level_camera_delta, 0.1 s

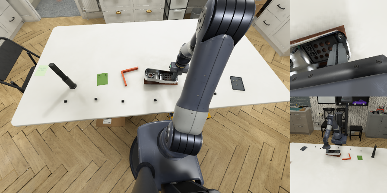R 204 646 494, -8 100 1, 100 8 -3, 3. Base. Camera 676, 0 88 47, 100 0 0

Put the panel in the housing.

R501502500500500499501
